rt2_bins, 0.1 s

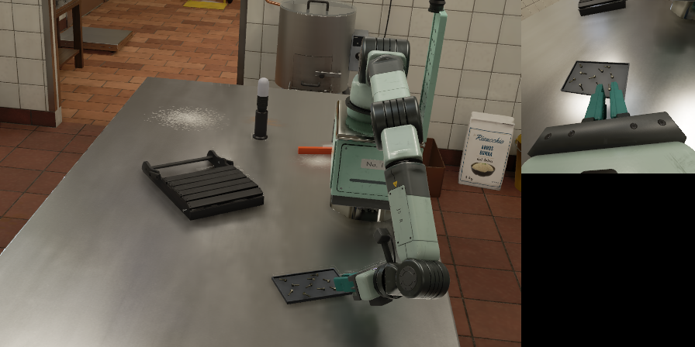R 58 444 38, 59 -62 -52, -73 -69 0, 13. Camera 143 1740 874, 7 -90 -42, -99 -11 6

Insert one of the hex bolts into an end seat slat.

0 131 125 126 128 128 131 219
